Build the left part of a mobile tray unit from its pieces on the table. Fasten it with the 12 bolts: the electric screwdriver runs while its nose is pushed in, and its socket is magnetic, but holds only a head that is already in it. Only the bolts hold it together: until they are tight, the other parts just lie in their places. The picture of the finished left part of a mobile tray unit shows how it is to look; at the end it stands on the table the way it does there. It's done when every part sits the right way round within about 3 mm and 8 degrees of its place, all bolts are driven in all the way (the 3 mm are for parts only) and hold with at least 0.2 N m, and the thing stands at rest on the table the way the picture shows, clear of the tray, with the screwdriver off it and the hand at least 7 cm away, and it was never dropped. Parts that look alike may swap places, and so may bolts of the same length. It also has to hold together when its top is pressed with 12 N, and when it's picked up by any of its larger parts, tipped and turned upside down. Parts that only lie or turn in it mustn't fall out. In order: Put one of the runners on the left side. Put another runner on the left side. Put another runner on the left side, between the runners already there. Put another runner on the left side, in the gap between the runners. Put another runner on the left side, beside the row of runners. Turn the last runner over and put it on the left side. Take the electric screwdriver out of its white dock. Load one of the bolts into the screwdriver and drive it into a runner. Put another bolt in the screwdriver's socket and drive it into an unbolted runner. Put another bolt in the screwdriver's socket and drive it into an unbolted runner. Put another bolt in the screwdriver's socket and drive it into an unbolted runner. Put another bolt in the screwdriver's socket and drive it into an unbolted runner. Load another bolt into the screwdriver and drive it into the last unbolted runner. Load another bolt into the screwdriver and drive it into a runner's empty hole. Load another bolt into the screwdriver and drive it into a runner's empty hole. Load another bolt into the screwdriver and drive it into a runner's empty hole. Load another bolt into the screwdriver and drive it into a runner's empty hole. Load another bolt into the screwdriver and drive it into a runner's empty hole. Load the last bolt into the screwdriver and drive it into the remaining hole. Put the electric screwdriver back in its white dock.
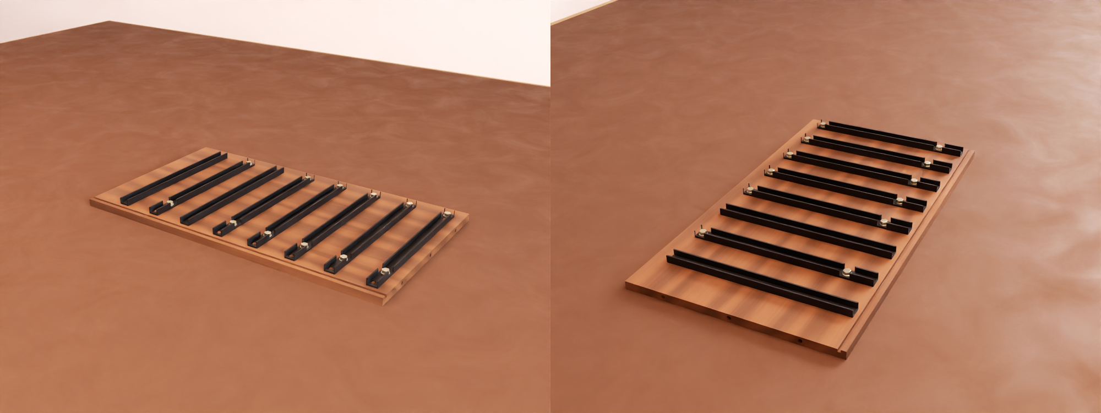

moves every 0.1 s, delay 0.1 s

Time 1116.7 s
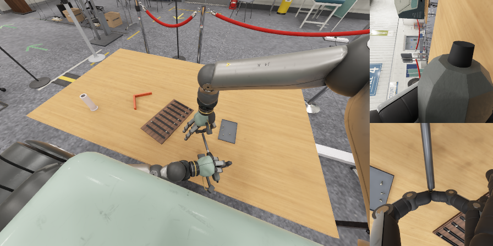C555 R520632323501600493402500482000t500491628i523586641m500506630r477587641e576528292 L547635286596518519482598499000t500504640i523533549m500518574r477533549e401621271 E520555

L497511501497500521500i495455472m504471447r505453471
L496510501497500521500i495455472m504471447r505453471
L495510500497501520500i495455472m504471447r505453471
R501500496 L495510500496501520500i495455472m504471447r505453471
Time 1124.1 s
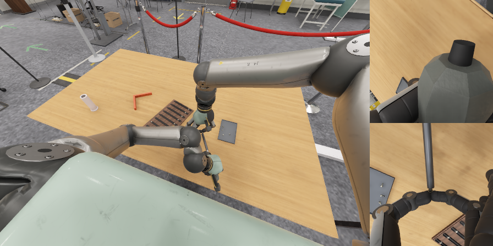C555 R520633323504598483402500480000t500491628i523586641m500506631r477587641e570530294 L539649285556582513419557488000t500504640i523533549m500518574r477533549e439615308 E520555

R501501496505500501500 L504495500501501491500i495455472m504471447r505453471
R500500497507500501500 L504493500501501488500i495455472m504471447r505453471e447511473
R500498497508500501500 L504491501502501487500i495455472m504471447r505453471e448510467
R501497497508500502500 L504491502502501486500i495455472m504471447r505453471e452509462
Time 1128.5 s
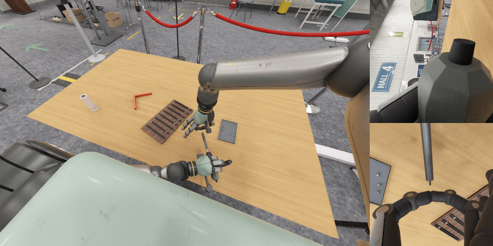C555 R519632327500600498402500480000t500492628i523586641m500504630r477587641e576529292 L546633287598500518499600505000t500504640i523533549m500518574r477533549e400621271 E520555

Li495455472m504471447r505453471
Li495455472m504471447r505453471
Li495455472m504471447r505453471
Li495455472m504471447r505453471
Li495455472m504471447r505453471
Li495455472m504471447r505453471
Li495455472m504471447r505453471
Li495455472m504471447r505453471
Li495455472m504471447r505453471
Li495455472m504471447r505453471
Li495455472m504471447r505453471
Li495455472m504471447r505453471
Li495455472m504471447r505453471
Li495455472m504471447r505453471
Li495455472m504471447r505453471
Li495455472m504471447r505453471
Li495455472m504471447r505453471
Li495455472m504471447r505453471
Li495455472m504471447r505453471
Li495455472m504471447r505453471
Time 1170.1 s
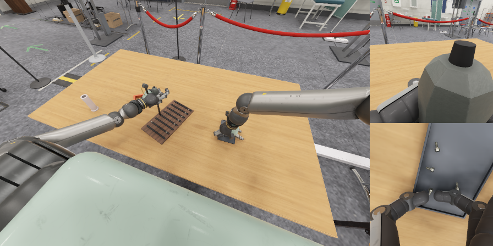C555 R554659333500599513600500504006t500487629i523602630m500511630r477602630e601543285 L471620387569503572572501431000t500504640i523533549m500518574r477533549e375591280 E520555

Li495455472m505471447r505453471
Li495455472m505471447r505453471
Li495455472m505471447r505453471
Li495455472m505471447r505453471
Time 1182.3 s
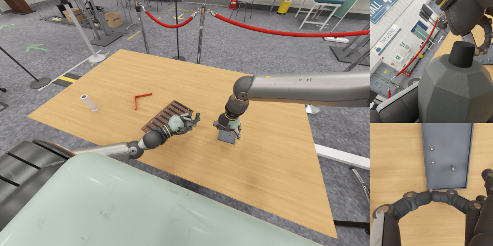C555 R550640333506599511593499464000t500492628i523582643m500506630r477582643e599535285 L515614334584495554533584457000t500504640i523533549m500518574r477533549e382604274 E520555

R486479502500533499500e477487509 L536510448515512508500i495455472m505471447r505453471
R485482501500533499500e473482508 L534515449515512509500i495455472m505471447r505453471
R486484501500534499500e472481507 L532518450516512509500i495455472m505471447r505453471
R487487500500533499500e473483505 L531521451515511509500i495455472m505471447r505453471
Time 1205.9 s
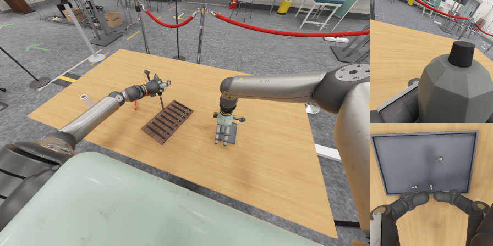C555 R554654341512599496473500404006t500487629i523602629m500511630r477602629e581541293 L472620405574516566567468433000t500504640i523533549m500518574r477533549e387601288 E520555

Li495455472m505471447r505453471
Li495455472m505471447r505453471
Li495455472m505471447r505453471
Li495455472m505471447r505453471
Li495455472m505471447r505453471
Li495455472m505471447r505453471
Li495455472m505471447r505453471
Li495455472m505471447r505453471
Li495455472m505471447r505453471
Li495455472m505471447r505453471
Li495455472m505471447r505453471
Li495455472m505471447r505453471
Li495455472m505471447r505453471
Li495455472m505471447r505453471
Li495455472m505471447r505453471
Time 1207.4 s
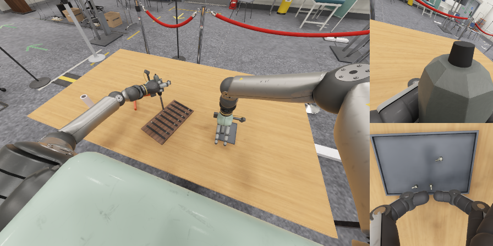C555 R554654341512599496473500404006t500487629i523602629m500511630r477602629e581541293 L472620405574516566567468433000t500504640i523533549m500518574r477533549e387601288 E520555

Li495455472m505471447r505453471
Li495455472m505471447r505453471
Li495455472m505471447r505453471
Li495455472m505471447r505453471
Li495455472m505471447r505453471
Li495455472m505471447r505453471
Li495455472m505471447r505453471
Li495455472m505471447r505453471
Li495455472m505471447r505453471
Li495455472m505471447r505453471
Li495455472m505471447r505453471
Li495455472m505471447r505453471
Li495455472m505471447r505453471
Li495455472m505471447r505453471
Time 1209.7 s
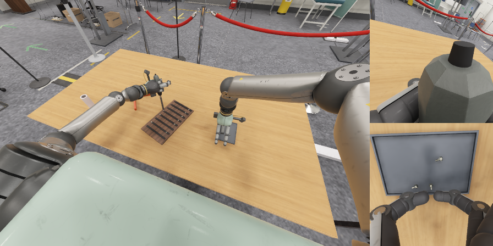C555 R554654341512599496473500404006t500487629i523602629m500511630r477602629e581541293 L472620405574516566567468433000t500504640i523533549m500518574r477533549e387601288 E520555

R501503498 Li495455472m505471447r505453471
R501504498 Li495455472m505471447r505453471
R501505498501501500500 Li495455472m505471447r505453471
R500505498 Li495455472m505471447r505453471
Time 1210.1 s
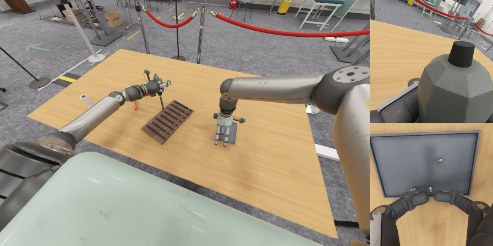C555 R554656341512599496472500404006t500487629i523602629m500511630r477602629e581542293 L472620405574516566567468433000t500504640i523533549m500518574r477533549e387601288 E520555

R500504499 Li495455472m505471447r505453471
R501504499 Li495455472m505471447r505453471
R500505498 Li495455472m505471447r505453471
R500504498 Li495455472m505471447r505453471
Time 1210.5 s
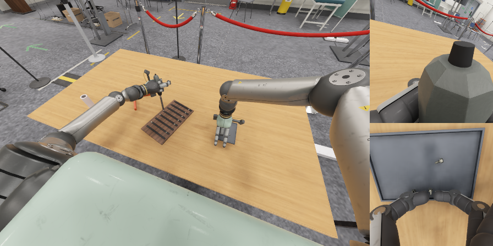C555 R554658341512599497472500404006t500487629i523602629m500511630r477602629e581544293 L472620405574516566567468433000t500504640i523533549m500518574r477533549e387601288 E520555

R501503499 Li495455472m505471447r505453471
R500499498 Li495455472m505471447r505453471
R500498498 Li495455472m505471447r505453471
Li495455472m505471447r505453471
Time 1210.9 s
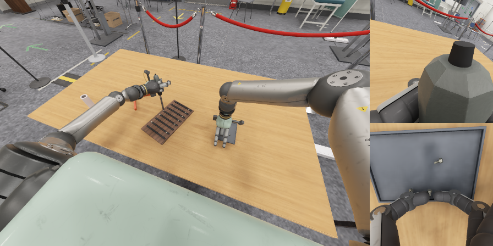C555 R554659341512599497472500404005t500488629i523602629m500510630r477602629e581545293 L472620406574516566567468433000t500504640i523533549m500518574r477533549e387601289 E520555

R501499499 Li495455472m505471447r505453471
Li495455472m505471447r505453471
Li495455472m505471447r505453471
Li495455472m505471447r505453471
Li495455472m505471447r505453471
Li495455472m505471447r505453471
Li495455472m505471447r505453471
Li495455472m505471447r505453471
Li495455472m505471447r505453471
Li495455472m505471447r505453471
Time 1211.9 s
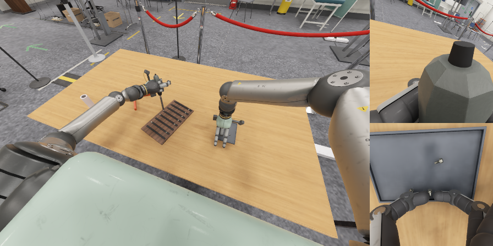C555 R554659341512599497472500404005t500488629i523602629m500511630r477602629e581544293 L472620405574516566567468433000t500504640i523533549m500518574r477533549e387601288 E520555

Li495455472m505471447r505453471
Li495455472m505471447r505453471
Li495455472m505471447r505453471
Li495455472m505471447r505453471
Li495455472m505471447r505453471
Li495455472m505471447r505453471
Li495455472m505471447r505453471
Li495455472m505471447r505453471
Li495455472m505471447r505453471
Li495455472m505471447r505453471
Li495455472m505471447r505453471
Li495455472m505471447r505453471
Li495455472m505471447r505453471
Li495455472m505471447r505453471
Li495455472m505471447r505453471
Li495455472m505471447r505453471
Li495455472m505471447r505453471
Li495455472m505471447r505453471
Li495455472m505471447r505453471
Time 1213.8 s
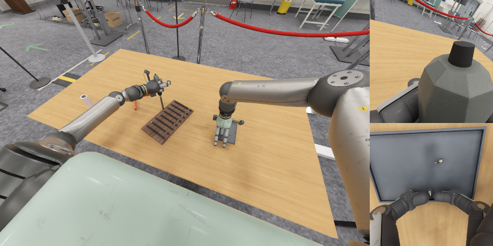C555 R554659341512599497472500404005t500488629i523602629m500511630r477602629e581544293 L472620405574516566567468433000t500504640i523533549m500518574r477533549e387601288 E520555

Li495455472m505471447r505453471
Li495455472m505471447r505453471
Li495455472m505471447r505453471
Li495455472m505471447r505453471
Li495455472m505471447r505453471
Li495455472m505471447r505453471
Li495455472m505471447r505453471
Li495455472m505471447r505453471
Li495455472m505471447r505453471
Li495455472m505471447r505453471
Li495455472m505471447r505453471
Li495455472m505471447r505453471
Li495455472m505471447r505453471
Li495455472m505471447r505453471
Li495455472m505471447r505453471
Li495455472m505471447r505453471
Li495455472m505471447r505453471
Li495455472m505471447r505453471
Li495455472m505471447r505453471
Li495455472m505471447r505453471
Li495455472m505471447r505453471
Li495455472m505471447r505453471
Li495455472m505471447r505453471
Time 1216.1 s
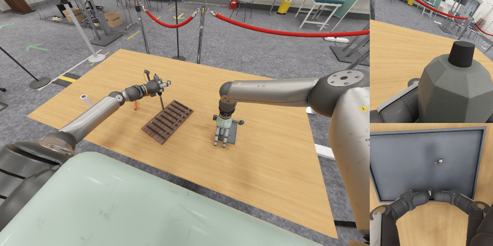C555 R554659341512599497472500404005t500488629i523602629m500511630r477602629e581544293 L472620405574516566567468433000t500504640i523533549m500518574r477533549e387601288 E520555

Li495455472m505471447r505453471
Li495455472m505471447r505453471
Li495455472m505471447r505453471
Li495455472m505471447r505453471
Li495455472m505471447r505453471
Li495455472m505471447r505453471
Li495455472m505471447r505453471
Li495455472m505471447r505453471
Li495455472m505471447r505453471
Li495455472m505471447r505453471
Li495455472m505471447r505453471
Li495455472m505471447r505453471
Li495455472m505471447r505453471
Li495455472m505471447r505453471
Li495455472m505471447r505453471
Li495455472m505471447r505453471
Li495455472m505471447r505453471
Li495455472m505471447r505453471
Li495455472m505471447r505453471
Li495455472m505471447r505453471
Li495455472m505471447r505453471
Li495455472m505471447r505453471
Li495455472m505471447r505453471
Li495455472m505471447r505453471
Li495455472m505471447r505453471
R501499499 Li495455472m505471447r505453471
L501499498i495455472m505471447r505453471
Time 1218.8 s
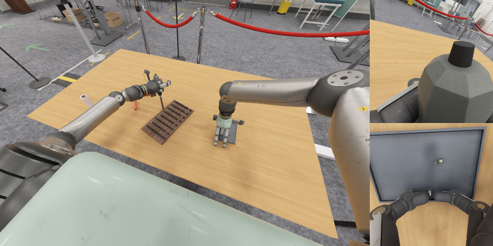C555 R554659341512599497472500404005t500488629i523602629m500511630r477602629e581544293 L472620405574516566567468433000t500504640i523533549m500518574r477533549e387601288 E520555

L501500499i495455472m505471447r505453471
L501501499i495455472m505471447r505453471
L500502499i495455472m505471447r505453471
L500503498i495455472m505471447r505453471
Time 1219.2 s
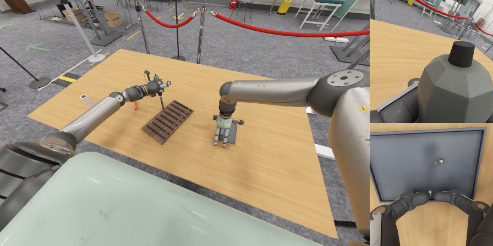C555 R554659341512599497472500404005t500488629i523602629m500511630r477602629e581544293 L472621406574516566567468433000t500504640i523533549m500518574r477533549e387601289 E520555

L501503498i495455472m505471447r505453471
L501503498i495455472m505471447r505453471
L500498498i495455472m505471447r505453471
Li495455472m505471447r505453471
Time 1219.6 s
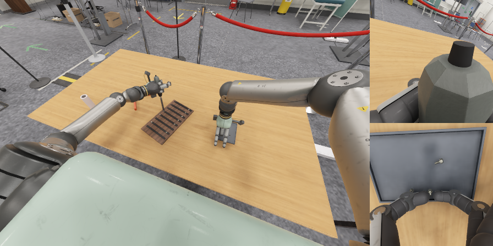C555 R554659341512599497472500404006t500488629i523602629m500511630r477602629e581545293 L472623406574516565567468433000t500504640i523533549m500518574r477533549e387602289 E520555

Li495455472m505471447r505453471
Li495455472m505471447r505453471
Li495455472m505471447r505453471
L501498499i495455472m505471447r505453471
Li495455472m505471447r505453471
Li495455472m505471447r505453471
Li495455472m505471447r505453471
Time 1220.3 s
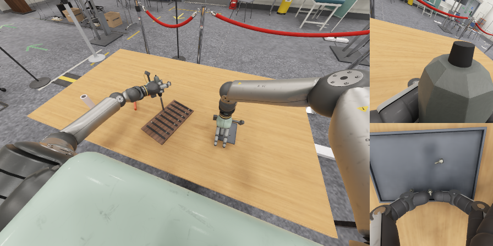C555 R554659341512599497472500404005t500488629i523602629m500511630r477602629e581544293 L472622406574516566567468433000t500504640i523533549m500518574r477533549e387602288 E520555

Li495455472m505471447r505453471
Li495455472m505471447r505453471
Li495455472m505471447r505453471
Li495455472m505471447r505453471
Li495455472m505471447r505453471
Li495455472m505471447r505453471
Li495455472m505471447r505453471
Li495455472m505471447r505453471
Li495455472m505471447r505453471
Li495455472m505471447r505453471
Li495455472m505471447r505453471
Li495455472m505471447r505453471
Li495455472m505471447r505453471
Li495455472m505471447r505453471
Li495455472m505471447r505453471
Li495455472m505471447r505453471
Li495455472m505471447r505453471
Li495455472m505471447r505453471
Li495455472m505471447r505453471
Li495455472m505471447r505453471
Li495455472m505471447r505453471
Li495455472m505471447r505453471
Li495455472m505471447r505453471
Li495455472m505471447r505453471
Li495455472m505471447r505453471
Li495455472m505471447r505453471
Li495455472m505471447r505453471
Li495455472m505471447r505453471
Li495455472m505471447r505453471
Li495455472m505471447r505453471
Li495455472m505471447r505453471
Li495455472m505471447r505453471
Li495455472m505471447r505453471
Li495455472m505471447r505453471
Li495455472m505471447r505453471
Li495455472m505471447r505453471
Li495455472m505471447r505453471
Li495455472m505471447r505453471
Li495455472m505471447r505453471
Li495455472m505471447r505453471
Li495455472m505471447r505453471
Li495455472m505471447r505453471
Li495455472m505471447r505453471
Li495455472m505471447r505453471
Li495455472m505471447r505453471
Li495455472m505471447r505453471
Li495455472m505471447r505453471
Li495455472m505471447r505453471
Li495455472m505471447r505453471
Li495455472m505471447r505453471
Li495455472m505471447r505453471
Li495455472m505471447r505453471
Li495455472m505471447r505453471
Li495455472m505471447r505453471
Li495455472m505471447r505453471
Li495455472m505471447r505453471
Li495455472m505471447r505453471
Li495455472m505471447r505453471
Li495455472m505471447r505453471
Li495455472m505471447r505453471
Li495455472m505471447r505453471
Li495455472m505471447r505453471
Li495455472m505471447r505453471
L501499499i495455472m505471447r505453471
L501500500499501500500i495455472m505471447r505453471
Li495455472m505471447r505453471
Li495455472m505471447r505453471
L501498499i495455472m505471447r505453471
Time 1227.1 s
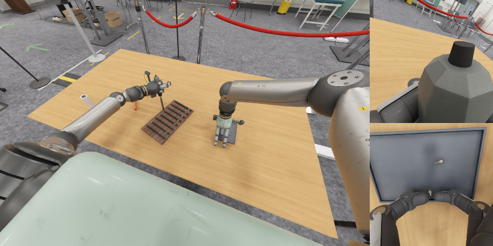C555 R554659341512599497472500404006t500488629i523602629m500511630r477602629e581544293 L472623406574516565566467432000t500504640i523533549m500518574r477533549e388601289 E520555

L500498500i495455472m505471447r505453471
Li495455472m505471447r505453471
L501495496503499502500i495455472m505471447r505453471
L504491488509500504500i495455472m505471447r505453471
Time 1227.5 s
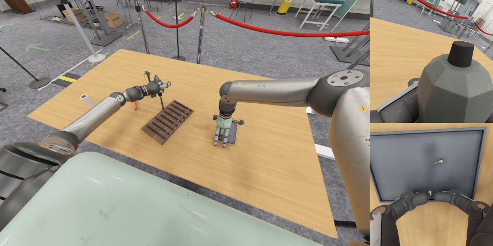C555 R554659341512599497472500404006t500488629i523602629m500511630r477602629e581544293 L472623406574516565566467432000t500504640i523533549m500518574r477533549e388602289 E520555

L506489481514500505500i495455472m505471447r505453471
L507489477516500505500i495455472m505471447r505453471
L507490477516500505500i495455472m505471447r505453471
L508491476515500505500i495455472m505471447r505453471
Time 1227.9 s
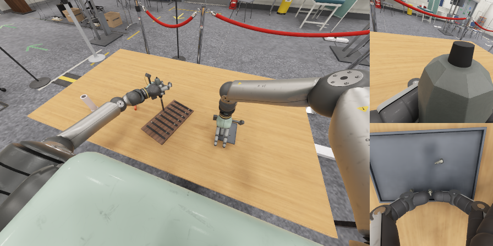C555 R554659341512599497472500404006t500488629i523602629m500511630r477602629e581544293 L474619400573509567568483428000t500504640i523533549m500518574r477533549e385602284 E520555

L507494481512500504500i495455472m505471447r505453471
L504497490506500502500i495455472m505471447r505453471
L502499496i495455472m505471447r505453471
Li495455472m505471447r505453471
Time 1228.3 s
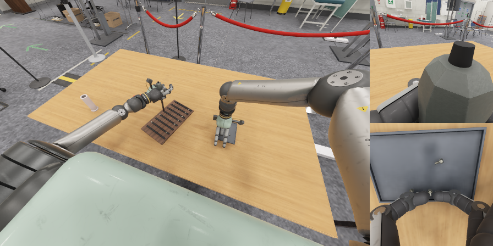C555 R554659341512599497472500404006t500488629i523602629m500511630r477602629e581545293 L477617393573501568569500427000t500504640i523533549m500518574r477533549e384604279 E520555

Li495455472m505471447r505453471
Li495455472m505471447r505453471
Li495455472m505471447r505453471
Li495455472m505471447r505453471
Li495455472m505471447r505453471
L500499498i495455472m505471447r505453471
L501501499i495455472m505471447r505453471
L501504499i495455472m505471447r505453471
L501507499i495455472m505471447r505453471
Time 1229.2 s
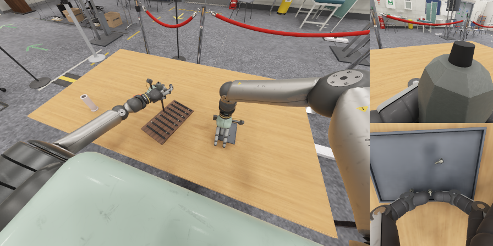C555 R554659341512599497472500404006t500488629i523602629m500511630r477602629e581545293 L477617393573501568568500427000t500504640i523533549m500518574r477533549e384604279 E520555

L500509499500500500500i495455472m505471447r505453471
L500511499i495455472m505471447r505453471
L500511498i495455472m505471447r505453471
L500513498i495455472m505471447r505453471
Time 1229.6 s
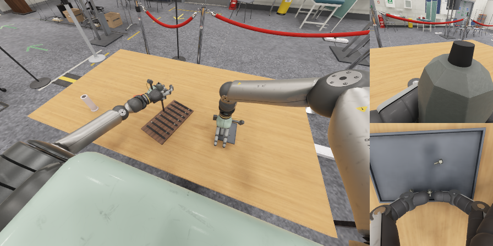C555 R554659342512599497472501404006t500488629i523602629m500511630r477602629e581545294 L477619394573502568568500427000t500504640i523533549m500518574r477533549e384604280 E520555

L499513498i495455472m505471447r505453471
Li495455472m505471447r505453471
Li495455472m505471447r505453471
Li495455472m505471447r505453471
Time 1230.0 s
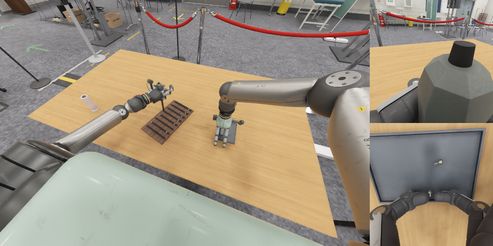C555 R554659342512599497472500404006t500488629i523602629m500511630r477602629e580545294 L477619394573503568569500427000t500504640i523533549m500518574r477533549e384604280 E520555

Li495455472m505471447r505453471
Li495455472m505471447r505453471
Li495455472m505471447r505453471
Li495455472m505471447r505453471
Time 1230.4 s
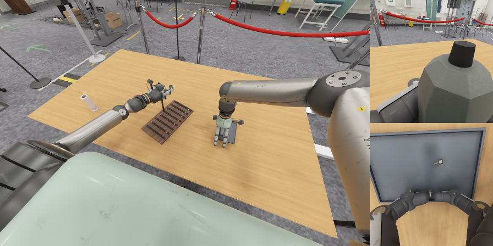C555 R554659342512599497472500404006t500488629i523602629m500511630r477602629e580545294 L477619394573503568569500427000t500504640i523533549m500518574r477533549e384604280 E520555

Li495455472m505471447r505453471
Li495455472m505471447r505453471
Li495455472m505471447r505453471
Li495455472m505471447r505453471
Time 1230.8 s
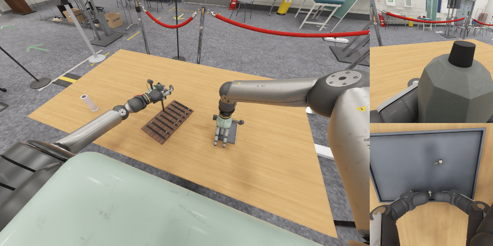C555 R554659342512599497472500404006t500488629i523602629m500511630r477602629e581545294 L477619394573503568569500427000t500504640i523533549m500518574r477533549e384604280 E520555

Li495455472m505471447r505453471
Li495455472m505471447r505453471
Li495455472m505471447r505453471
Li495455472m505471447r505453471
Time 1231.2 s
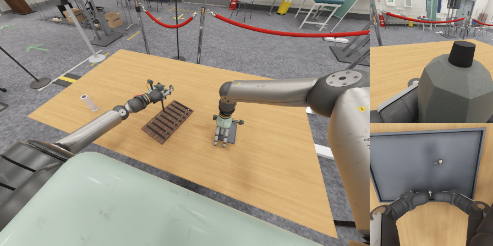C555 R554659342512599497472500404006t500488629i523602629m500511630r477602629e581545294 L477620394573503568569500427000t500504640i523533549m500518574r477533549e384604280 E520555

Li495455472m505471447r505453471
L500510497i495455472m505471447r505453471
Li495455472m505471447r505453471
Li495455472m505471447r505453471
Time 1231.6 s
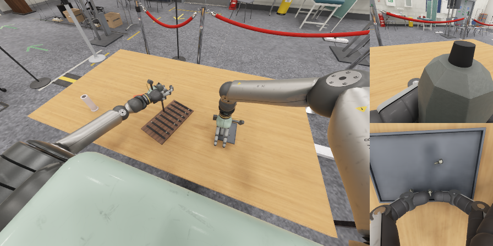C555 R554659342512599497472500404006t500488629i523602629m500511630r477602629e581545294 L477620394573503569569500427000t500504640i523533549m500518574r477533549e384604280 E520555

Li495455472m505471447r505453471
Li495455472m505471447r505453471
Li495455472m505471447r505453471
Li495455472m505471447r505453471
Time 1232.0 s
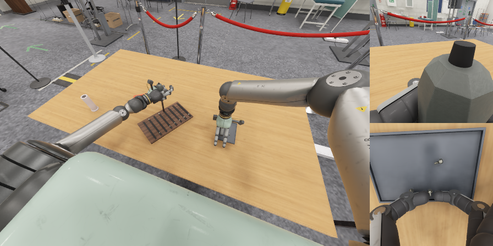C555 R554659342512599497472500404006t500488629i523602629m500511630r477602629e581545294 L477620394572503569569500428000t500504640i523533549m500518574r477533549e384605280 E520555

Li495455472m505471447r505453471
Li495455472m505471447r505453471
Li495455472m505471447r505453471
Li495455472m505471447r505453471
Li495455472m505471447r505453471
Li495455472m505471447r505453471
Li495455472m505471447r505453471
Li495455472m505471447r505453471
Li495455472m505471447r505453471
Li495455472m505471447r505453471
Li495455472m505471447r505453471
Li495455472m505471447r505453471
Li495455472m505471447r505453471
Li495455472m505471447r505453471
Li495455472m505471447r505453471
Li495455472m505471447r505453471
Li495455472m505471447r505453471
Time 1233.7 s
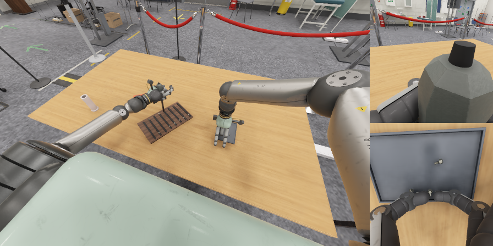C555 R554659342512599497472500404006t500488629i523602629m500511630r477602629e581545294 L477620394573503568568500427000t500504640i523533549m500518574r477533549e384604280 E520555

Li495455472m505471447r505453471
Li495455472m505471447r505453471
Li495455472m505471447r505453471
Li495455472m505471447r505453471
Li495455472m505471447r505453471
Li495455472m505471447r505453471
Li495455472m505471447r505453471
Li495455472m505471447r505453471
Li495455472m505471447r505453471
Li495455472m505471447r505453471
Li495455472m505471447r505453471
Li495455472m505471447r505453471
Li495455472m505471447r505453471
Li495455472m505471447r505453471
Li495455472m505471447r505453471
Li495455472m505471447r505453471
Li495455472m505471447r505453471
Rt500502500m500499500 L500509497i495455472m505471447r505453471
R500501500t500505500m500496500 L501504496502500499500i495455472m505471447r505453471
L502499494503500501500i495455472m505471447r505453471
Rt500504500m500495500 L506498491506501504500i495455472m505471447r505453471e499499499
Rt500499500m500499500 L511501487509500507500i495455472m505471447r505453471
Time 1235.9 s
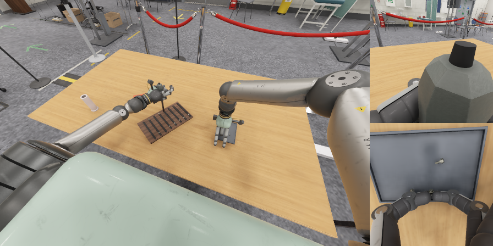C555 R554659342512599497472500404000t500491628i523602629m500508630r477602629e581545294 L477619393573503568568502427000t500504640i523533549m500518574r477533549e384604279 E520555

Rt500501499i500498502m500497498r500499501 L515503484511500511500i495455472m505471447r505453471
Rt500502498i500494505m500495497r500495504 L518505482513500513500i495455472m505471447r505453471
Rr500493506 L518507482513500513500i495455472m505471447r505453471
Ri500494505r500493505 L517509482513500514500i495455472m505471447r505453471
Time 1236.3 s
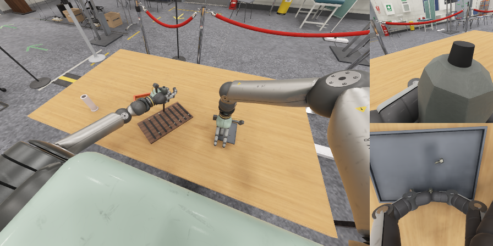C555 R554659341512599497472500404000t500491628i523600631m500507630r477601631e581545294 L483619387573504568566523428000t500504640i523533549m500518574r477533549e384604279 E520555

R501494499i500494505r500494505 L516510483512500513500i495455472m505471447r505453471e503504500
R501487500i500493505r500494505 L515510485512500512500i495455472m505471447r505453471
R501484499i500494504r500494505 L512509487510500510500i495455472m505471447r505453471
R501486498 L509507490507500508500i495455472m505471447r505453471
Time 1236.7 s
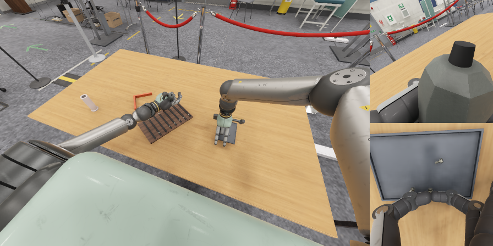C555 R554656342512599497472500404000t500492628i523593637m500506630r477596635e581543293 L490622381572506569559547435000t500504640i523533549m500518574r477533549e384605278 E520555

R501491499i500496502 L506505493505500505500i495455472m505471447r505453471
Ri500496502 L503501496503500503500i495455472m505471447r505453471
Ri500496502 L502498497502500502500i495455472m505471447r505453471
Ri500496502 L502495498i495455472m505471447r505453471
